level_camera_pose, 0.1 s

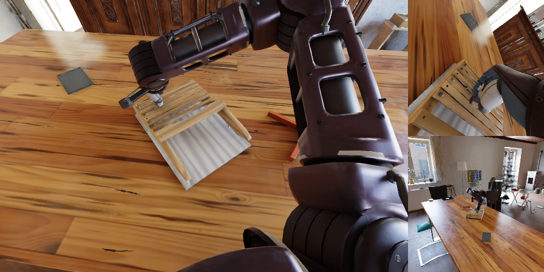R -133 360 388, 18 98 10, -58 2 81, 0, tips 15 34 89, 16 45 91, 6 37 57, -8 35 51, -18 34 46. Base. Head -24 53. Camera 437, 0 80 60, 100 0 0
R467590347518598510442502581000t500500500i500500500m500500500r500500500l500500500 B500500500 E500500

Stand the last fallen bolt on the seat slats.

R467591347518598511442501581000t500501499i500499499m500500499
